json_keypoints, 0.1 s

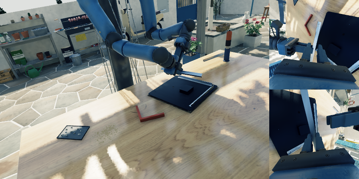R 516 99 937, -26 69 -67, -24 63 74, 15. L 460 131 975, 24 -66 -71, -25 66 -71, 24. Base. Camera 1182 -474 1342, -80 35 -49, 47 87 -16
{"right": {"points": [548.3, 16.1, 1017.2, 520.7, 88.2, 923.7, 512.3, 110.2, 949.6]}, "left": {"points": [430.3, 210.8, 1059.8, 454.2, 145.9, 959.3, 465.0, 116.9, 990.1]}, "base": [0.0, 0.0, 0.000]}

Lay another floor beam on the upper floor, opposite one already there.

{"right": {"points": [548.2, 16.1, 1017.3, 520.3, 89.1, 924.8, 512.6, 109.3, 948.7]}, "left": {"points": [431.7, 207.9, 1056.5, 455.6, 143.0, 956.0, 466.5, 114.1, 986.8]}, "base": [0.0, 0.2, 0.000]}
